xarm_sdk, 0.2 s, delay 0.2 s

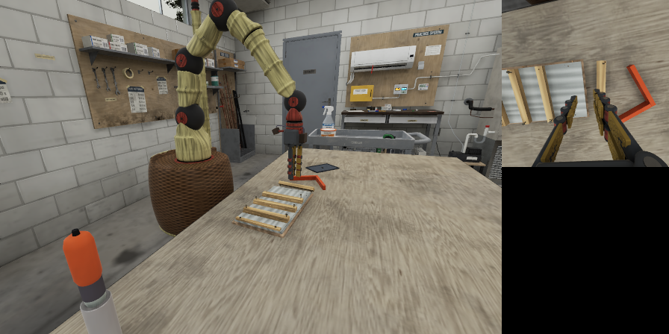R 496 36 843, 0 -1 -100, 14 99 -1, 35. Base. Camera 712 -817 1141, -41 86 -29, 91 42 -3
arm.set_servo_cartesian([495.5, 36.3, 843.2, -179.3, 0.1, 171.7])
arm.set_gripper_position(223)
base.move(0.0, 0.0, 0.0)

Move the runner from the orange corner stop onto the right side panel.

arm.set_servo_cartesian([500.4, 69.7, 836.2, -180.0, 0.0, 170.8])
